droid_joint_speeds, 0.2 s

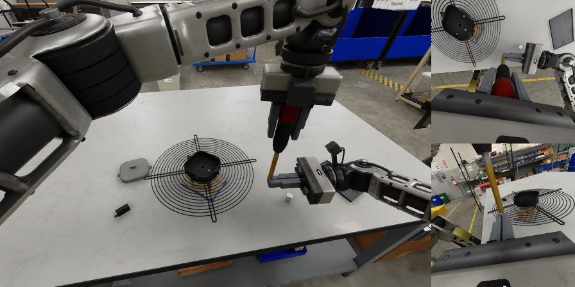R joints 43 58 -67 87 -20 60 -107, 422 -143 886, 0 99 -11, 100 0 -1, 1. L joints 102 -14 -82 59 -82 100 65, 424 -133 1040, 0 0 -100, -16 -99 0, 35. Torso joints 376. Base. Head 0 40. Camera 125 0 1259, 77 0 -64, 0 -100 0

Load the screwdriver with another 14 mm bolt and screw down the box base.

[0.00, 0.00, 0.01, -0.03, 0.00, 0.03, -0.01, 1.00, 0.03, 0.00, -0.04, 0.00, 0.05, -0.02, 1.19, 0.78, 0.000, 0.000, 0.000, 0.00, 0.00, 0.00]
